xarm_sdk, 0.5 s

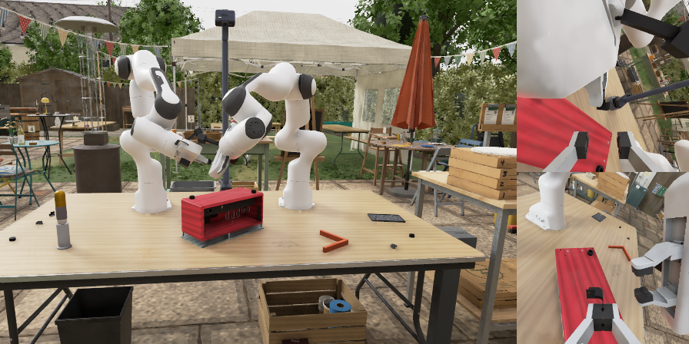R 416 -103 1056, -5 89 -46, 91 23 34, 1. L 454 -54 1073, -79 -40 -46, -59 35 73, 31. Camera 1767 -81 1281, -97 14 -19, 13 99 2
right.set_servo_cartesian([416.1, -102.6, 1056.1, 143.0, -55.2, 135.7])
right.set_gripper_position(6)
left.set_servo_cartesian([453.8, -54.3, 1073.5, 122.2, -30.8, -81.1])
left.set_gripper_position(329)

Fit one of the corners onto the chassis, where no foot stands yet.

right.set_servo_cartesian([416.2, -102.6, 1056.1, 143.0, -55.2, 135.7])
right.set_gripper_position(0)
left.set_servo_cartesian([437.6, -62.7, 1064.2, 122.3, -30.3, -81.1])
